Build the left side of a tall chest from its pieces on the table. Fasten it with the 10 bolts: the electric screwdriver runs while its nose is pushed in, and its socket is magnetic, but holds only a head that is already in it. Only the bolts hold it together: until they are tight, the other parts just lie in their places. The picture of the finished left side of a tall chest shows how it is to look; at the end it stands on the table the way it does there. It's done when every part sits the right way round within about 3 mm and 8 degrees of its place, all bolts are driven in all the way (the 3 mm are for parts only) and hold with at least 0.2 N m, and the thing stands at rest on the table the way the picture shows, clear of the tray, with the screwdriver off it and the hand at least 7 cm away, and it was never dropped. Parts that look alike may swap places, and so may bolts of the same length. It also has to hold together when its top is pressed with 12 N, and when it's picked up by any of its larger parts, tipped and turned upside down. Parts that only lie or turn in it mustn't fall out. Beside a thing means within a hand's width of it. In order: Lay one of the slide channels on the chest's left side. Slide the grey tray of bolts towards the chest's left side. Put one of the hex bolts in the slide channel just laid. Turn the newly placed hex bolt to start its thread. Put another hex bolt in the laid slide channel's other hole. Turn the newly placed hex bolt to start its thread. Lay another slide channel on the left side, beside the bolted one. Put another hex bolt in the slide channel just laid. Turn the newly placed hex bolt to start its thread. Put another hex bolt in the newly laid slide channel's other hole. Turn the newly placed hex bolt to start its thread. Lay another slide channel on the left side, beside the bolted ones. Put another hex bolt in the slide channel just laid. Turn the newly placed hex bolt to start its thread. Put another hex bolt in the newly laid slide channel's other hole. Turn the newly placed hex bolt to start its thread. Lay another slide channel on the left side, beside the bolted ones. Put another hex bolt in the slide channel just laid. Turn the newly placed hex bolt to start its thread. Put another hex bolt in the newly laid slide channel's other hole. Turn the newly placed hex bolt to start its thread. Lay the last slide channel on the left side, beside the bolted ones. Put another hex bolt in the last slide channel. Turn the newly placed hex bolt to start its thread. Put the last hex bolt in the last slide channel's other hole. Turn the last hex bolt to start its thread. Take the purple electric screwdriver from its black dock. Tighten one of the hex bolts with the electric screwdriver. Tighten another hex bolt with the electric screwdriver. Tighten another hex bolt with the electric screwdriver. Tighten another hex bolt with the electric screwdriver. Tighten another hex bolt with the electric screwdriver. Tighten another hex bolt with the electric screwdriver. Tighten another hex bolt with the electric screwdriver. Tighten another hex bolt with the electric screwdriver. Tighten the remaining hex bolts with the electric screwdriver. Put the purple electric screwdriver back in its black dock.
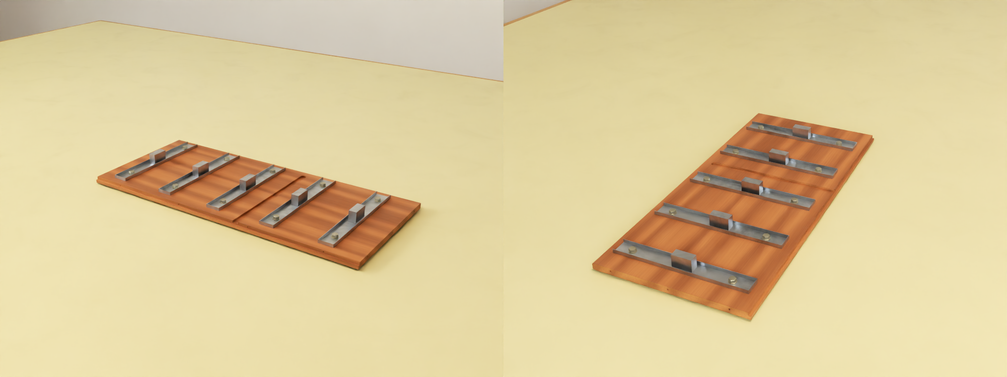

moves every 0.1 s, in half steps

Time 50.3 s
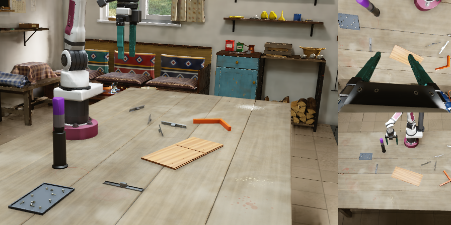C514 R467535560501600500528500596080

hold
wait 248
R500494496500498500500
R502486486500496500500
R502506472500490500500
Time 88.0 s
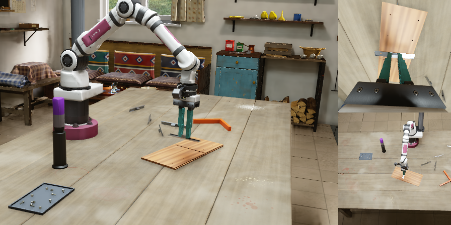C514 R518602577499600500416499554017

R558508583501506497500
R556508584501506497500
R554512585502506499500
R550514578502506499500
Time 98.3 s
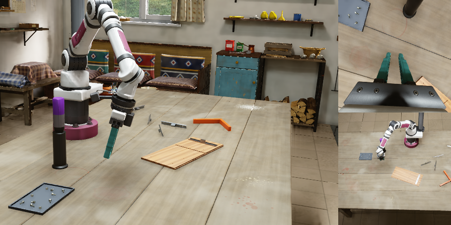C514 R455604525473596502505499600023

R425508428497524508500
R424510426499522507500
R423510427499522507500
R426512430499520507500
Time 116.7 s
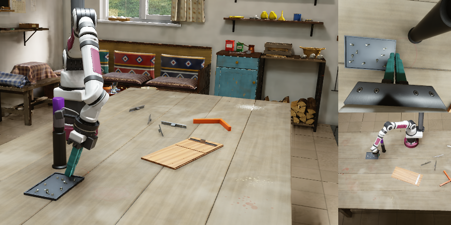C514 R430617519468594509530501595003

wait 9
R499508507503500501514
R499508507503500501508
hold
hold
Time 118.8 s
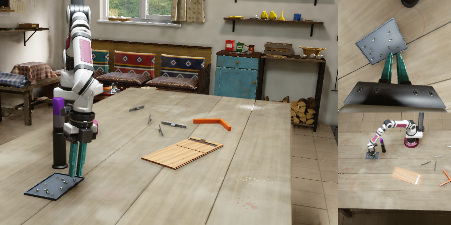C514 R438612504492600496582509557011

R464512464482556473500
R461516477487542479500
R471514488494526488500
R487508496497512495500
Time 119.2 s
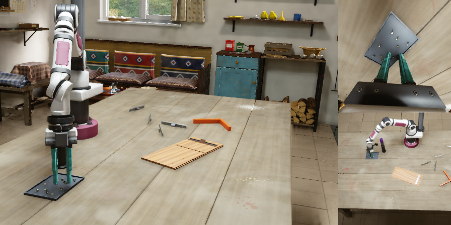C514 R430615499505599488596499527023

hold
hold
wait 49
R500500500500500500487
R501500497498500501500
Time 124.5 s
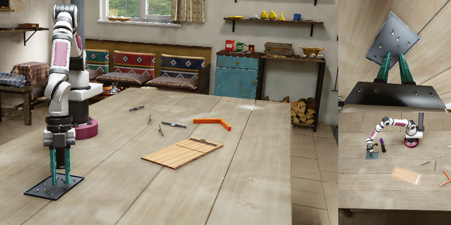C514 R430615499505599487597498525023

R501500493
R503500492
R501502493
R501508497
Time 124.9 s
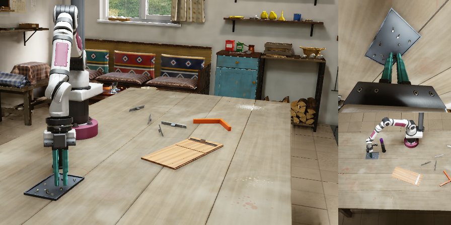C514 R430615497504599487597499525010

R500510500498502501500
R500508500
R500506500500500500500
R500506500
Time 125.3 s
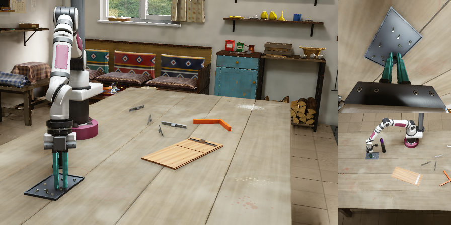C514 R430617497504599486597500525010

R499504498
R500500500
hold
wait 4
R500500500500500500490
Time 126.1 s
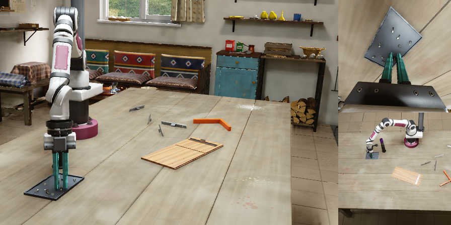C514 R430618497504599486597499525010

hold
hold
hold
hold
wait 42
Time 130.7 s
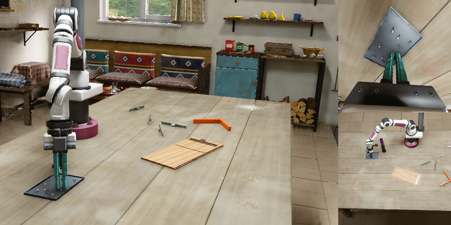C514 R430618497504599486597499525006

R499494498501504497500
R501484497502512490500
R500480500507526478500
R500486500513542464500
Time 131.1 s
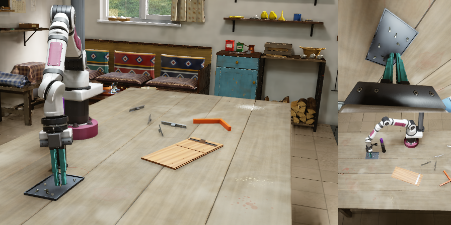C514 R430615497511599488599491514006

R500492500518554455500
R501494502525560452500
R500492500530562449500
R500494500535560449500
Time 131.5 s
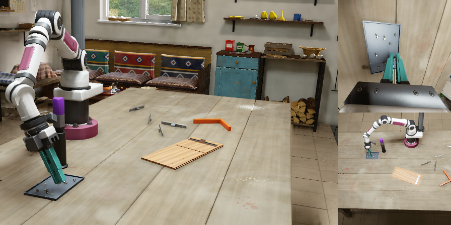C514 R430613498545589494581456461006

R500494500540558451500
R500496500547554451500
R499496503553550453500
R500496504555546454500
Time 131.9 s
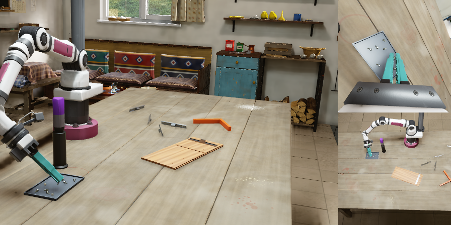C514 R430612498573569500540457419006

R500498504556542456500
R500502504554534461500
R500504504548526467500
R499506503538518474500
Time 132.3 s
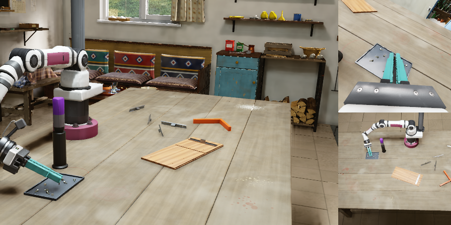C514 R430612499589545503510486401006

R500506500527512482500
R500504500513506491500
hold
hold
hold
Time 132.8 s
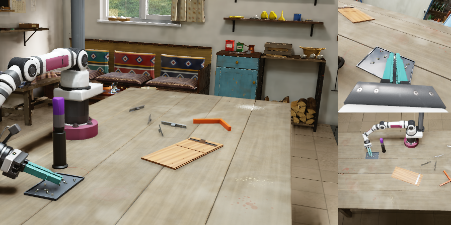C514 R430613499592540503506495400006

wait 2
R500502500
R502504499
R502504499
R500504500
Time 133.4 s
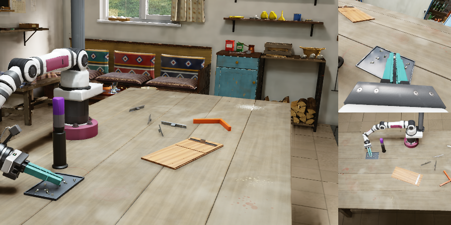C514 R430613499592540503506495400006

R500504500
R500504500
R499504498
R499506498
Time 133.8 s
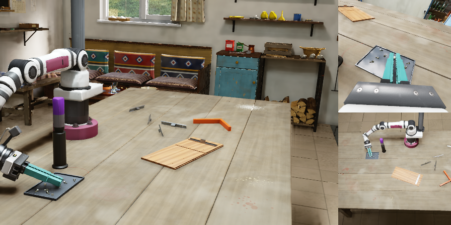C514 R430614499592540503506495400006

R500506500
R500500500
hold
hold
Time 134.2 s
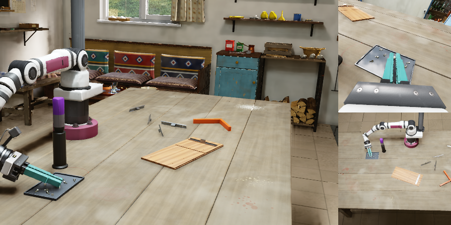C514 R430614499592540503506495400006

hold
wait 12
R500500500500500500520
hold
hold
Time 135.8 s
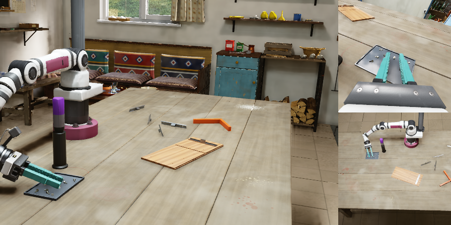C514 R430615499592540503506495400026

hold
hold
R500498500494496510500
R500498500480492523500
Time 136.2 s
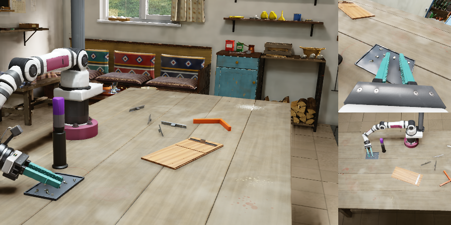C514 R430614499589545503508491401026

R500498500469484536500
R498498501462474548500
R496500500460466558500
R498500501460460563500
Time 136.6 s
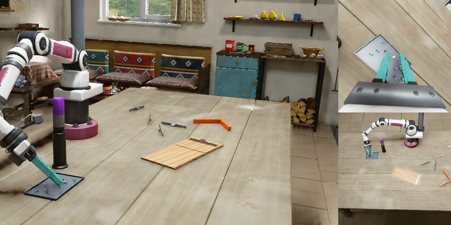C514 R430614499570571502531473409026

R498500501465454563500
R497498499470450565500
R497498499477450561500
R497500499484454557500
